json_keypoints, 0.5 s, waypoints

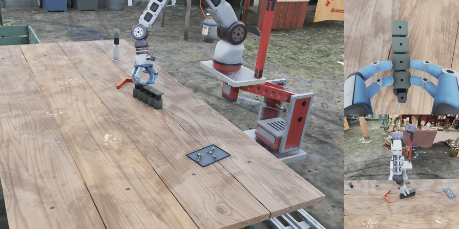R 823 89 843, 1 39 -92, 96 26 11, 33, tips 18 -25 131, 18 24 131, -18 25 130, -18 -25 131. Base. Camera 1541 1689 1544, -43 -79 -44, -89 45 7
{"arm": {"points": [822.7, 42.0, 953.0, 797.9, 82.2, 839.5, 848.8, 95.7, 845.6], "thumb": [18.4, -24.7, 130.6], "index": [18.4, 24.3, 130.5], "middle": [-18.4, 24.8, 130.5], "ring": [-18.4, -24.7, 130.9]}, "base": [0.0, 0.0, 0.000]}

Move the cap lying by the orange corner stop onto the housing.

{"arm": {"points": [825.7, 49.5, 953.0, 797.7, 82.0, 837.8, 848.9, 95.9, 841.5], "thumb": [18.4, -24.6, 130.6], "index": [18.4, 24.6, 130.6], "middle": [-18.4, 24.0, 130.1], "ring": [-18.4, -23.8, 130.9]}, "base": [0.0, -0.2, 0.000]}
